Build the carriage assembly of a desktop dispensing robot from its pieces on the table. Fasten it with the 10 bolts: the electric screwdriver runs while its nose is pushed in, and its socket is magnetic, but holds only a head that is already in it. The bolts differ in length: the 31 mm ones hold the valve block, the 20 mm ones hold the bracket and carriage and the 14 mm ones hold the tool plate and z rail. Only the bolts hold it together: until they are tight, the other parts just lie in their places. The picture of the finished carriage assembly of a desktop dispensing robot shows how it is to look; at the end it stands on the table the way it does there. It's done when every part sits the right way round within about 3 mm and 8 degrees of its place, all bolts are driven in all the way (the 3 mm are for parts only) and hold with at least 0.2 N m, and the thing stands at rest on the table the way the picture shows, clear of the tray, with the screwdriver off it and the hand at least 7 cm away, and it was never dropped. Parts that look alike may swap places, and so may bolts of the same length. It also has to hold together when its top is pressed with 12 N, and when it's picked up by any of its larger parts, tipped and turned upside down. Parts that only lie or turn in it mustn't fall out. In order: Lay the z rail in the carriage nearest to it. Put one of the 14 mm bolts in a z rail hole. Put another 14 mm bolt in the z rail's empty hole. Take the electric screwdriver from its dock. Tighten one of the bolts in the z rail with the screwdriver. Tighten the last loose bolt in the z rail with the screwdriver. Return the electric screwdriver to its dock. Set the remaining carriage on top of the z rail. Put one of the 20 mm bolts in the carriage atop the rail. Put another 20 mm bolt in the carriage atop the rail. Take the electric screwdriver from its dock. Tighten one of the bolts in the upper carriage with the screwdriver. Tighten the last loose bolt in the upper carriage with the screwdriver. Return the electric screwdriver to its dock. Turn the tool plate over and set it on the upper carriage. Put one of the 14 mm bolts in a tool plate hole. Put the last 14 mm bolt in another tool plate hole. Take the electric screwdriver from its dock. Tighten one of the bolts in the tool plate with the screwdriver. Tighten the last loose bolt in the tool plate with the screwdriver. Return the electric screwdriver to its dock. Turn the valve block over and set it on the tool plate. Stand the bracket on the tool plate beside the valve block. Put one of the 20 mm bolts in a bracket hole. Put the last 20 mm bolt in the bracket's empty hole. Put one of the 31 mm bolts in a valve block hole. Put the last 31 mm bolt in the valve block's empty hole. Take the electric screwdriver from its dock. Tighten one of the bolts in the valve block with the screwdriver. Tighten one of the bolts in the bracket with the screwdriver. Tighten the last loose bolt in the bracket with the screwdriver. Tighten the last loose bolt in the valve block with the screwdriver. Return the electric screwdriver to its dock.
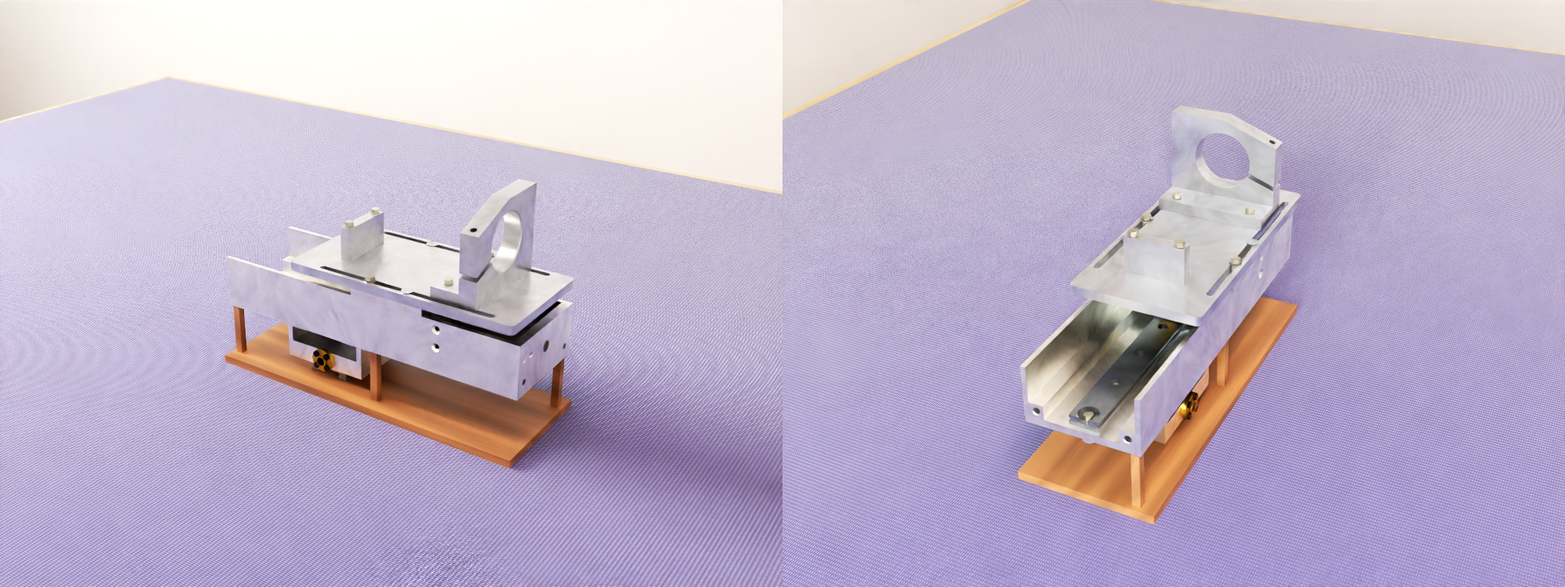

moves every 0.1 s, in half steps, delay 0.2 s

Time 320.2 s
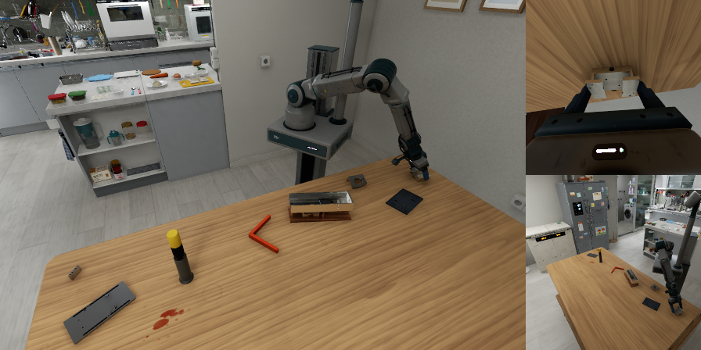C536 R690695519552585512478499598084e607574505

R493444498492490502500
R488426493487480506500
R479414491484470509500
R467408486480464510500
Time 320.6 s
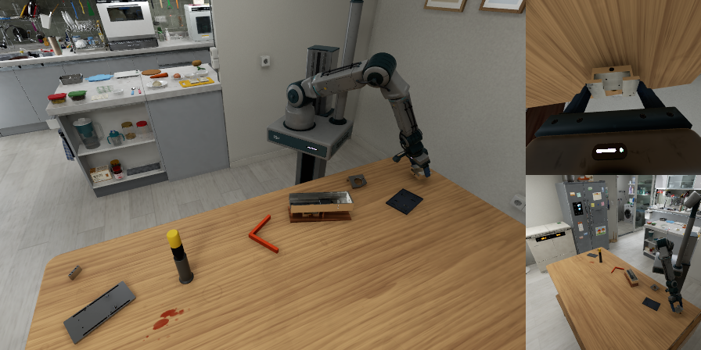C536 R689689519551585512475501597084e606567509

R449414479476458511500
R434426470476454513500
R422446463477450514500
R417464454477448514500
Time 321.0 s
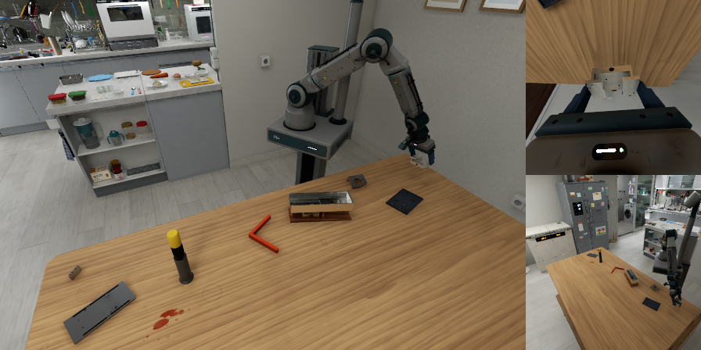C536 R683671516543590511453512587084e604550524

R411478454479446516500
R409488456481446515500
R410496458481444515500
R411502456484442517500
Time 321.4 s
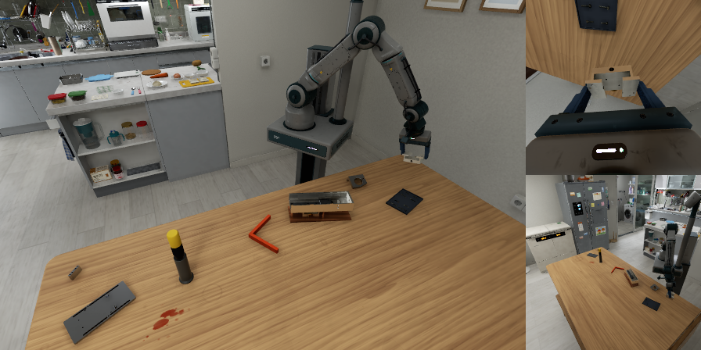C536 R666663508530595510424517562084e596541528

R411502456486440518500
R409502456488440518500
R410498458490440517500
R412496459493440519500
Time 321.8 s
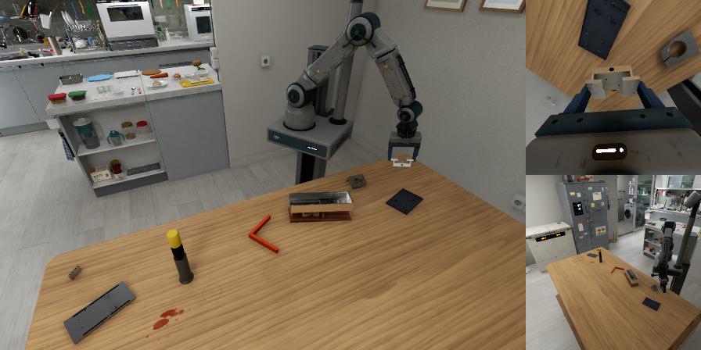C536 R648663500515599508404513525084e590538526

R414496459495438520500
R417498460497438519500
R417498462499440519500
R420496464501440518500
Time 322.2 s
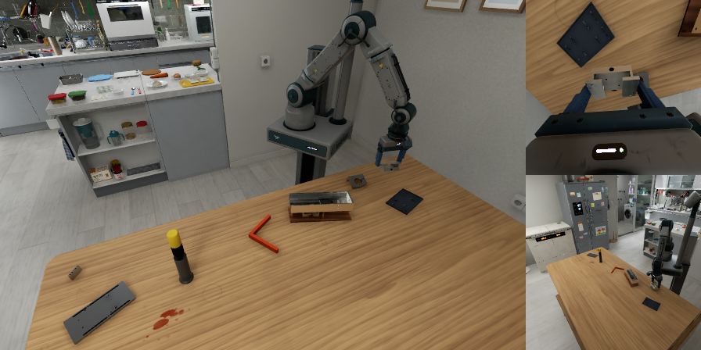C536 R630663492500600505402501482084e585537523

R419496460503440520500
R416498456508442521500
R411500454510444520500
R409502454510444520500
